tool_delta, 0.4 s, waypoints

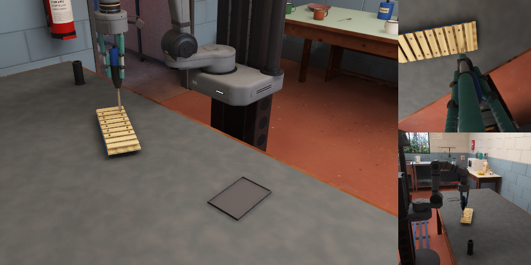R -272 434 1179, 0 100 -1, -81 0 59, 34. Base. Camera 612, 1 49 87, 100 -1 0

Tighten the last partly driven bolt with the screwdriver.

R500500504500500501486 B500500500
